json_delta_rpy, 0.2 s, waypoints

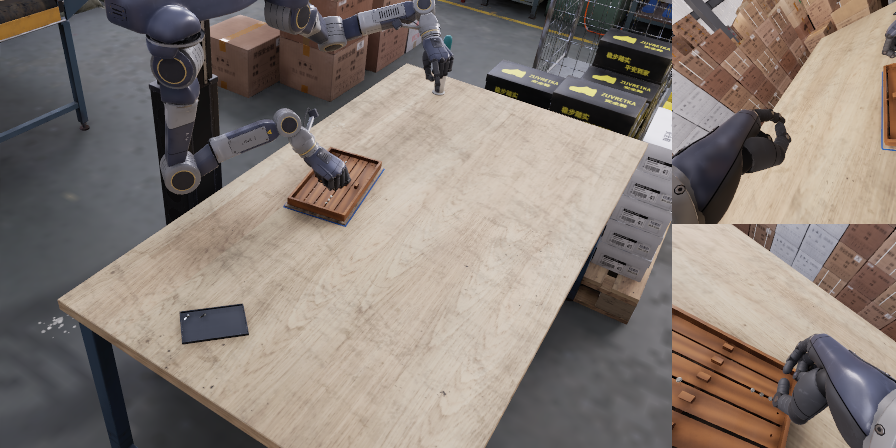R 348 79 80, 0 20 -98, 98 18 4, 0, tips 18 36 104, 18 59 106, 7 44 73, -10 40 65, -21 39 59. L 416 507 252, 19 -15 -97, -75 62 -24, 0, tips 33 -78 94, 29 -110 121, 6 -41 64, -10 -38 58, -22 -38 55. Base. Camera 1098 -1188 1115, -39 68 -62, 84 54 7

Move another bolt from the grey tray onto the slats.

{"right": {"position": {"x": 27.9, "y": -35.1, "z": 20.5}, "rotation": {"roll": -1.1, "pitch": 0.3, "yaw": 0.0}, "thumb": {"thumb_x": 1.0, "thumb_y": 7.8, "thumb_z": -3.0}, "index": {"index_x": 1.4, "index_y": -7.3, "index_z": -2.9}, "middle": {"middle_x": 0.0, "middle_y": 0.0, "middle_z": -2.9}, "ring": {"ring_x": 0.0, "ring_y": 0.0, "ring_z": -2.9}, "little": {"little_x": 1.1, "little_y": 0.5, "little_z": -2.7}}, "left": {"position": {"x": 0.0, "y": -0.1, "z": -0.1}, "thumb": {"thumb_x": 0.2, "thumb_y": -0.5, "thumb_z": -0.5}, "index": {"index_x": -0.1, "index_y": 0.1, "index_z": 0.0}, "middle": {"middle_x": -0.1, "middle_y": 0.5, "middle_z": 0.6}, "ring": {"ring_x": -0.1, "ring_y": -0.6, "ring_z": 0.8}, "little": {"little_x": 0.1, "little_y": 0.0, "little_z": 0.0}}, "base": {"forward": -0.2, "left": -0.2, "turn_left": 0.0}}
